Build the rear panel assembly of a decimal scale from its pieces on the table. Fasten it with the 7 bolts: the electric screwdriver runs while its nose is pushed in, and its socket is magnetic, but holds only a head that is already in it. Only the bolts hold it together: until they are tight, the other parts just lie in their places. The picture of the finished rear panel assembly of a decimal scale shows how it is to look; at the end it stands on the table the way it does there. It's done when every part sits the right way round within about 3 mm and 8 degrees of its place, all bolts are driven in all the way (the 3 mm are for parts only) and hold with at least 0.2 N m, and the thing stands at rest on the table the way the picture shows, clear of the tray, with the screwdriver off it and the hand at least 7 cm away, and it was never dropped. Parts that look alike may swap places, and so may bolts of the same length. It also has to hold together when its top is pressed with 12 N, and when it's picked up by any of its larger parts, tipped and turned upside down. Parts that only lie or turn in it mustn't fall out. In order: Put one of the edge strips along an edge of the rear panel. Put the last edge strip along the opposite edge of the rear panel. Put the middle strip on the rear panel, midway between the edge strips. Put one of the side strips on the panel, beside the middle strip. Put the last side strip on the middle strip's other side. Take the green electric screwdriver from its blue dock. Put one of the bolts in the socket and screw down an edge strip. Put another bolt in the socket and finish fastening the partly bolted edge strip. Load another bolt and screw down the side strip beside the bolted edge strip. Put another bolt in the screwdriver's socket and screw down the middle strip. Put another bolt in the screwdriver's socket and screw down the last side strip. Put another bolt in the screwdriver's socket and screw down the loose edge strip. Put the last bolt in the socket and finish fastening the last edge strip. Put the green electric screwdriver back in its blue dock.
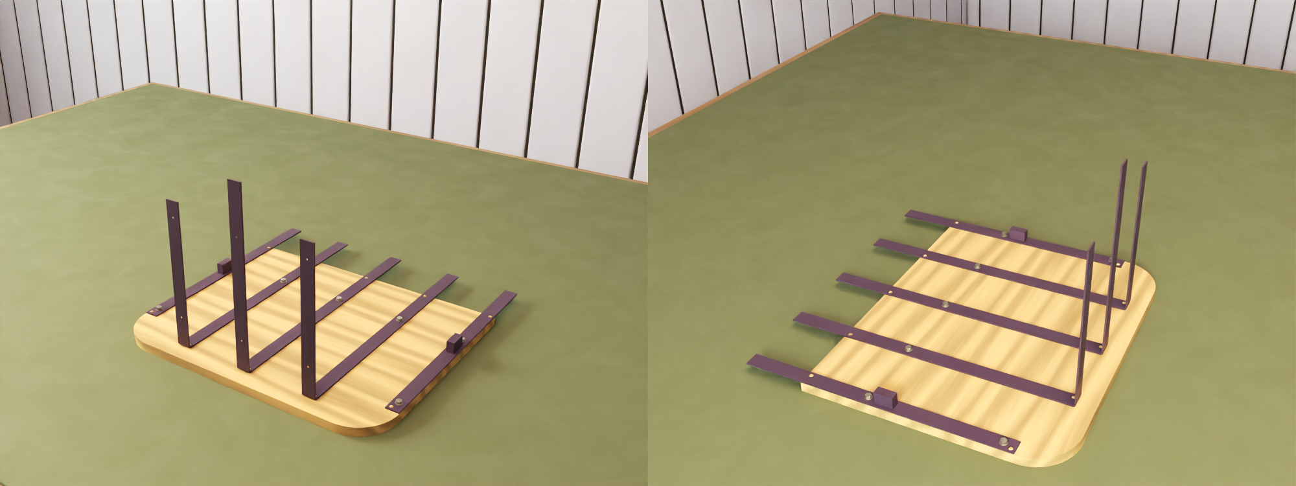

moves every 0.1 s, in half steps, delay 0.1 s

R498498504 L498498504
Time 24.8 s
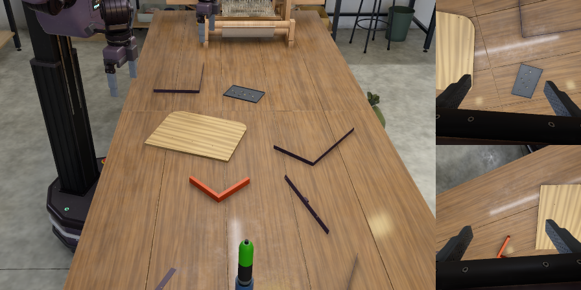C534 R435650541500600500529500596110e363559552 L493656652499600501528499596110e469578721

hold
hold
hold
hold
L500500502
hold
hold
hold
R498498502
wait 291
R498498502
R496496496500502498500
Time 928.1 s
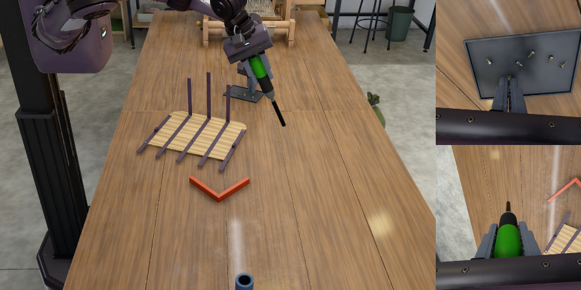C534 R530630509542591500409542500030e437563470 L538723667504600506421499561002e467623666

hold
hold
hold
hold
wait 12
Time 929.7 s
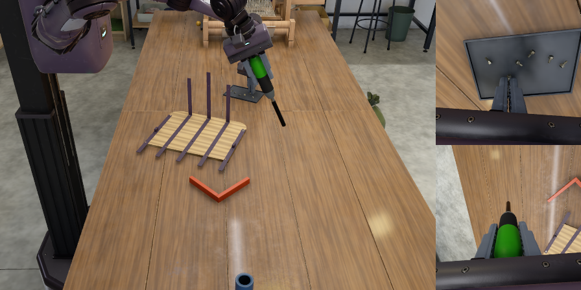C534 R530630509542591500409542500030e437563470 L538723667504600506421499561002e467623666

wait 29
L496500500500500498490
Le501512490
L496500500500500500500e500522486
hold
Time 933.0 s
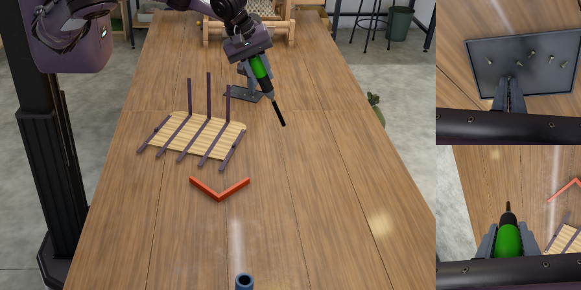C534 R530630509542591500409542500030e437563470 L538723667504600506421500561002e466625666

Le497522488
Le495526487
Le495522489
Le495520489
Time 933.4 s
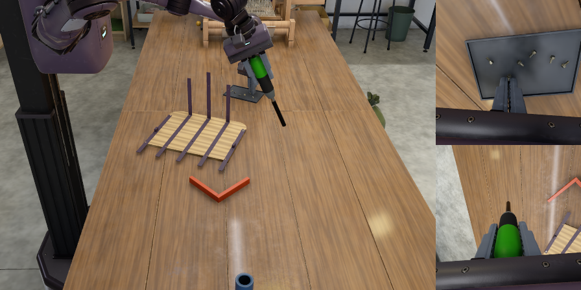C534 R530630509542591500409542500030e437563470 L539723667504600506421500561002e465629666

Le495518487
Le495518487
Le495520489
Le495520491
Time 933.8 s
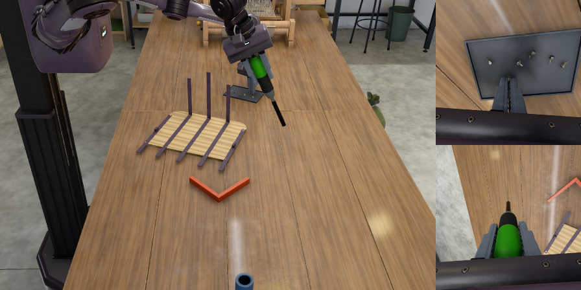C534 R530630509542591500409542500030e437562470 L538723667504600506421500561002e462634666

Le493520489
Le493522489
Le493522489
Le491524489
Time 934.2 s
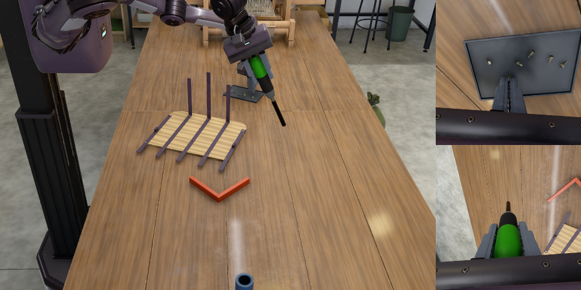C534 R530630509542591500409542500030e437563470 L538723667504600506421500561002e460639666

Le489524487
Le490524485
Le488524484
Le488526482
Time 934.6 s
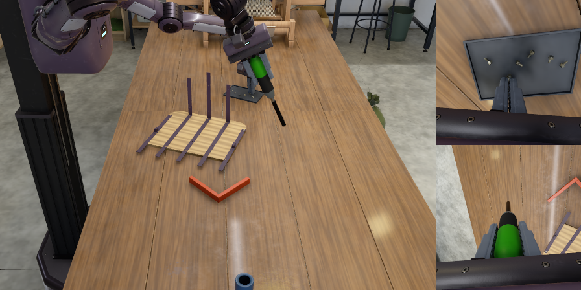C534 R530630509542591500409542500030e437563470 L538723667504600506421500562002e456645663

Le486526480
Le486526480
L498502498e486524480
Le486524478
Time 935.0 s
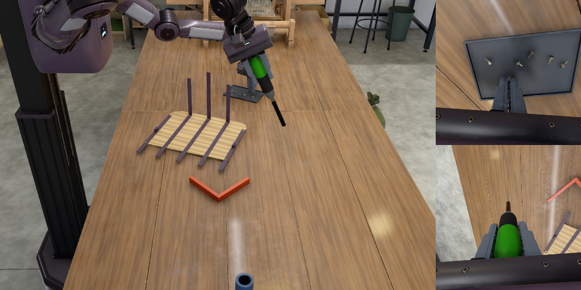C534 R530630509542591500409542500030e437563470 L538723667504600506421500562002e452651660

Le486522478
Le488520479
Le490516481
L498498498e492514481
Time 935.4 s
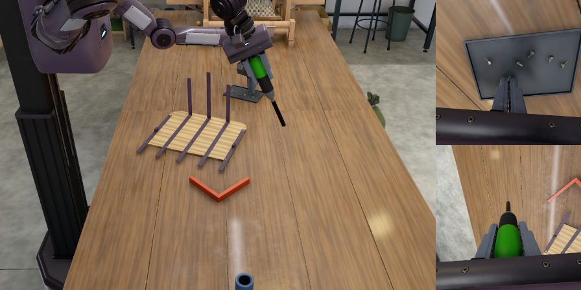C534 R530630509542591500409542500030e437563470 L538723667504600506421500562002e449657655

L498478498502502498500
L502450496504506498500
L509424489508522497500
L514410480515540496500
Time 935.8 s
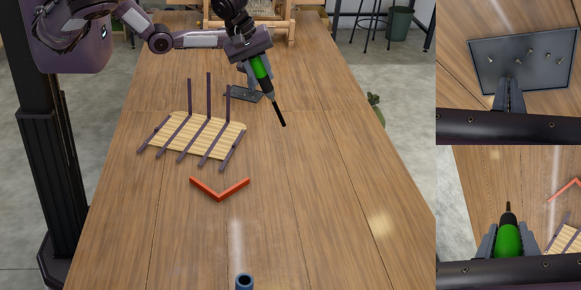C534 R530630509542591500409542500030e437563470 L539716666505600508424499565002e448659652

L517402472519552496500
L520402470521556496500
L522410468523560497500
L520424464525562497500
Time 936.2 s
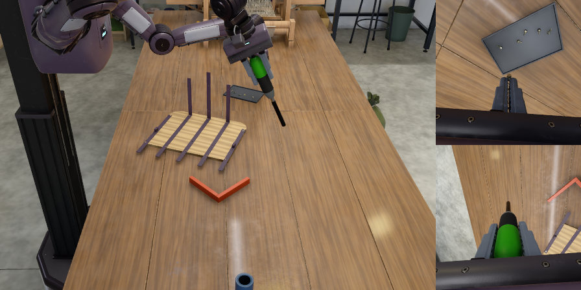C534 R530630509542591500409542500030e437563470 L543695660515597519455490589002e451657649

L519444460527564497500
L517464458527564497500
L515478455527562497500
L513484453529562497500
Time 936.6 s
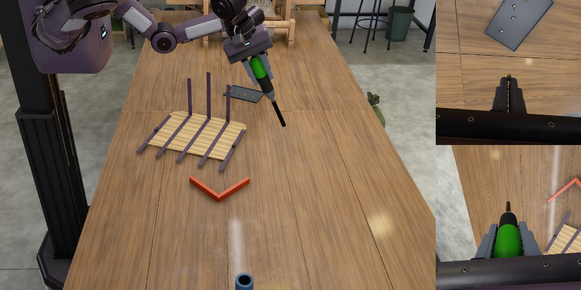C534 R530630509542591500409542500030e437563470 L548685651528592528501471596002e452655650

L512488449530562497500
L508492445530560497500
L505494440530560497500
R496494504 L503494440532560500500
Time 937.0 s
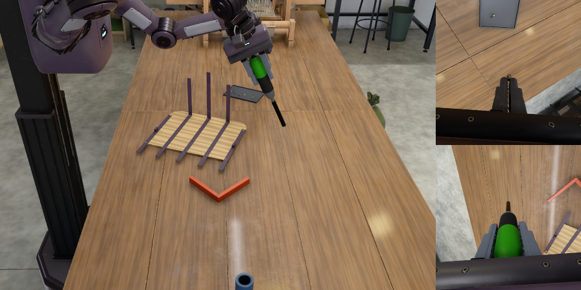C534 R530630509542591500409542500030e437563470 L551683638544584532542449575002e453652657

R492482521500498502500 L497494437534558498500
R487468541497496506500 L493492435536556498500
R480468564497494508500 L488492434538556498500
R476476586497492510500 L486492434539556496500
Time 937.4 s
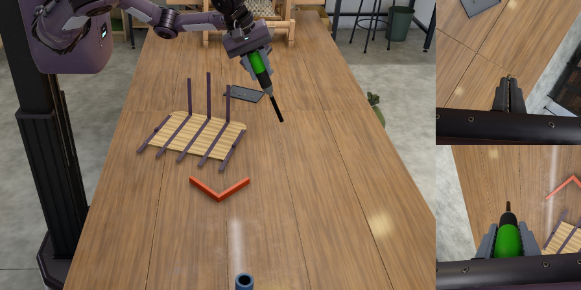C534 R528626515539592500408539498030e440559475 L551681624559574531566433533002e457645663

R473488597497492512500e537472561 L479492435541556497500
R470496603498490514500 L474488433543554497500
R470498605498490514500 L468486432545552495500
R470498603499490512500e533480576 L462486431545550493500
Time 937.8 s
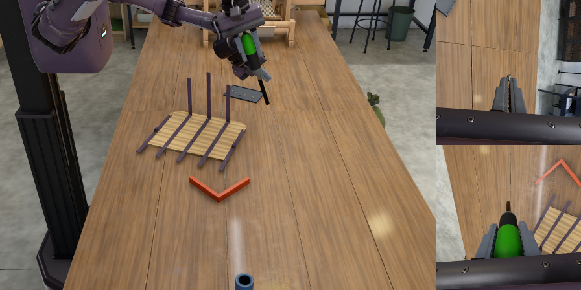C534 R522624537530595500405530491030e447554488 L546680609574563525567429481002e462635666

R470498605499490512500e522470587 L453486434547548493500
R470498603497492512500 L447486437549546494500
R470504603497490512500e526492588 L440492441551544494500
R472520599498488514500 L438504442553542492500
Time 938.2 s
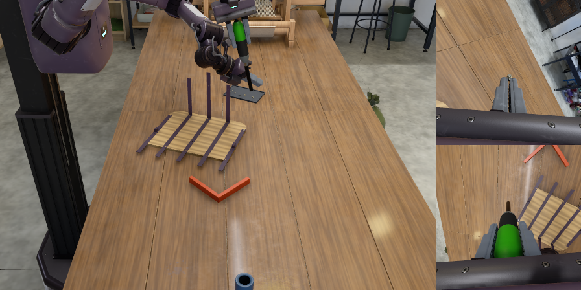C534 R516624560521598500403520484030e452549507 L536677595585550517548442434002e467628662

R476546586500490514500 L436524446553538490500
R478570566500490514500 L435546452551534492500
R483586542498488514500e537538543 L440564463545528493500
R487590527499490512500 L447574472537522494500
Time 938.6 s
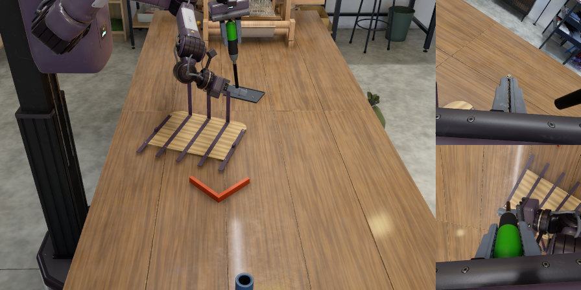C534 R512637577509600500403509475030e460555520 L522685584591540510522472406002e471626651

R490586517501492510500 L456574481529516495500
R490578513501494508500 L461568485525512497500
R493564509499494506500 L467558490521510496500
R493554505500496504500 L473550491516510498500
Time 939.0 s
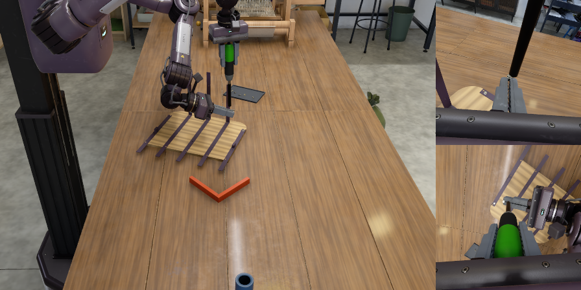C534 R510656581501600500405501470030e466564524 L513701580594534507510493401002e471630639

R496542502 L483540494510506499500
R496532502 L490532497
R498516500500500500500 L494518499502500500500
hold
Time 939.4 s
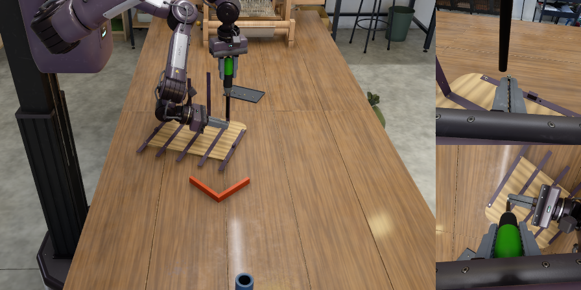C534 R510665582500600500405500469030e468569524 L510710579594533506506500400002e470632633

hold
hold
R496498500 L498498500
hold
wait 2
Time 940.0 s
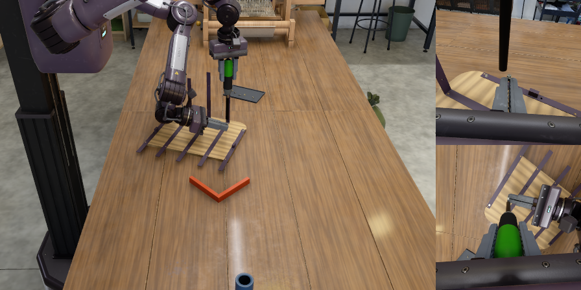C534 R510665582500600500405500469030e469569524 L510710579594533506506500400002e470632633

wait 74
R498500496
R499504490
R499506488
R501506488
hold
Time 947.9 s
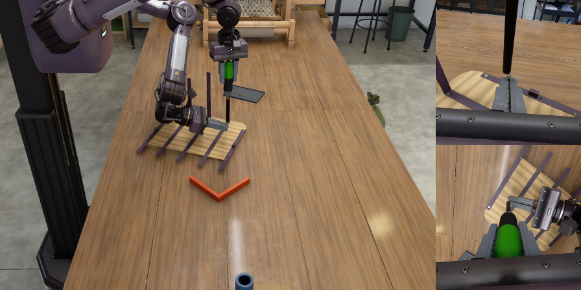C534 R510667580500600500405500469030e469570523 L510710579594533506506500400002e470632633

hold
hold
hold
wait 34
R496500500
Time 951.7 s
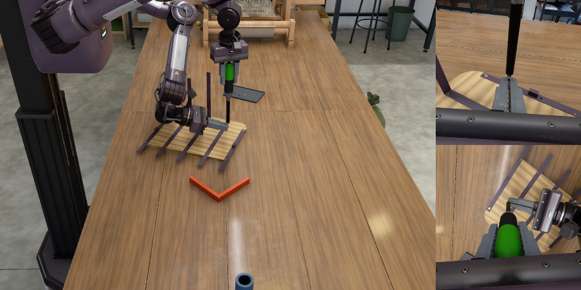C534 R510667579500600500405500469030e469570523 L510710579594533506506500400002e470632633

R496504500
R498504500500508500500
R498500500500524500500
R498498500500534500500
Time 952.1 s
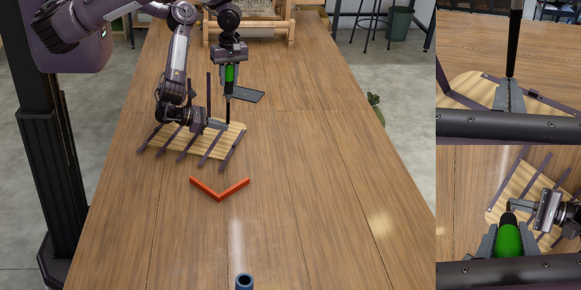C534 R510668579500600500403500477030e469571522 L510710579594533506506500400002e470632633

R498498498500536500500
R496498500500536500500
R496498500500538500500
R498498500500538500500
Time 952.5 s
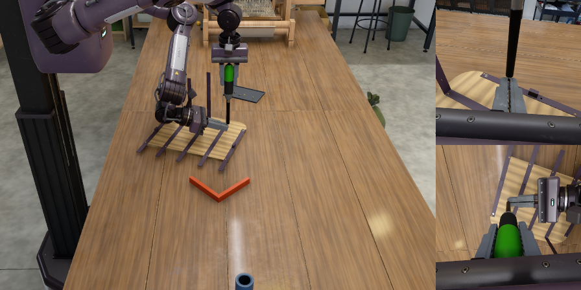C534 R510668579500600500400500505030e471574521 L510710579594533506506500400002e470632633

R498498500500538500500
R498498500500536500500
R498498500500536500500
R498498500500538500500e502508500
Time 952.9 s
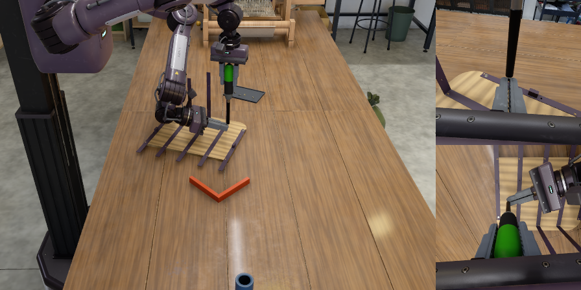C534 R511668579500600500406500533030e471576520 L510710579594533506506500400002e470632633

R498498500500538500500
R496498500500536500500
R496498500500536500500e500498502
R496498500500536500500e497492506
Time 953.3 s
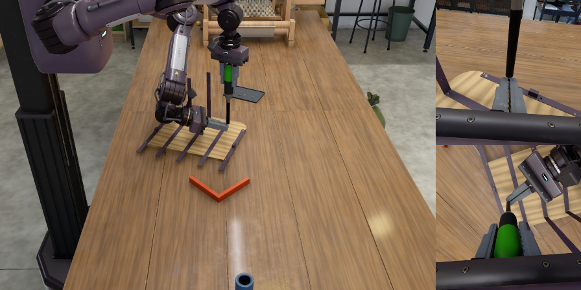C534 R511668579500600500419500559030e472577520 L510710579594533506506500400002e470632633

R496498500500536500500
hold
R498498500500490500500
R498498500500478500500
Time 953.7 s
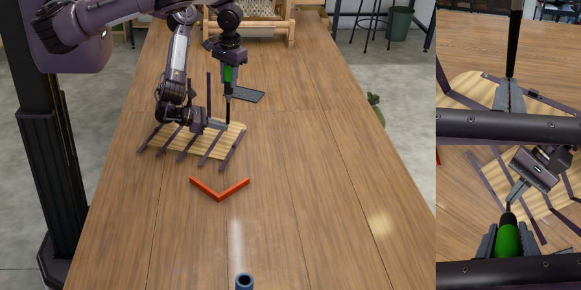C534 R511668579500600500427500568030e472577520 L510710579594533506506500400002e470632633

R496498500500486500500
hold
hold
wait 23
R498498500500496500500
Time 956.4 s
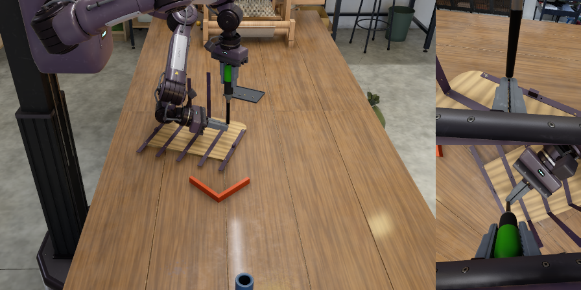C534 R510668579500600500423500563030e471576520 L510710579594533506506500400002e470632633

R498498500500482500500
R496498500500470500500
R496498502500464500500e497488512
R496498502500462500500
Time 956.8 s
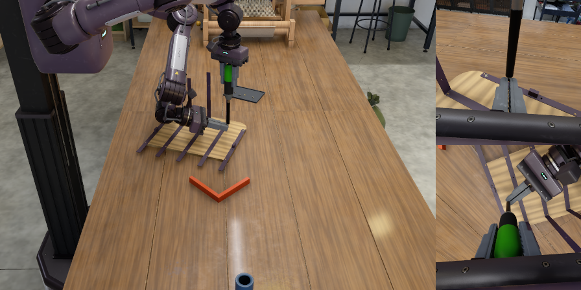C534 R511668579500600500413500550030e471574521 L510710579594533506506500400002e470632633

R496498500500462500500
R496498500500462500500
R498498500500464500500
R496498500500464500500
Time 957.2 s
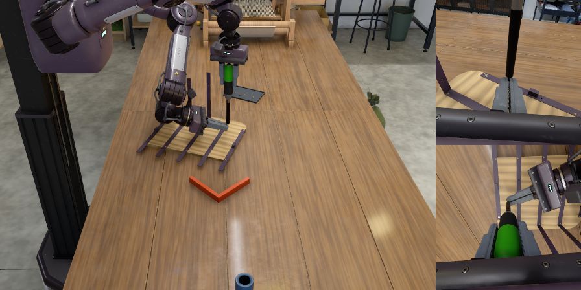C534 R510668579500600500403500523030e470572522 L510710579594533506506500400002e470632633

R496498500500462500500
R496498500500462500500
R496498502500464500500e496490516
R496498502500464500500
